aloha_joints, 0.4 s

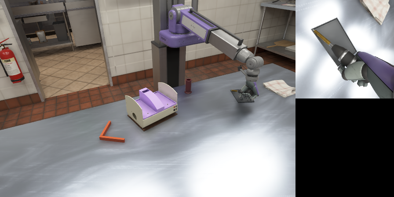R joints -8 76 204 -6 -70 -74, 716 42 29, 2 -67 -75, 16 74 -65, 0, tips 36 65 102, 19 31 75, 6 29 74, -8 26 68, -19 29 65. Torso joints 682. Base. Camera 1469 -780 711, -80 27 -53, 35 93 -6
[-0.136, 1.324, 0.204, -0.104, -1.227, -1.293, 0.00, 0.036, 0.065, 0.102, 0.019, 0.031, 0.075, 0.006, 0.029, 0.074, -0.008, 0.026, 0.068, -0.019, 0.029, 0.065, 0.682, 0.000, 0.000, 0.000]

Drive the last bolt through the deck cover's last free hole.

[-0.191, 1.321, 0.221, -0.329, -1.335, -1.102, 0.00, 0.034, 0.071, 0.098, 0.019, 0.031, 0.056, 0.005, 0.029, 0.072, -0.009, 0.027, 0.056, -0.015, 0.030, 0.062, 0.682, 0.000, 0.000, 0.000]
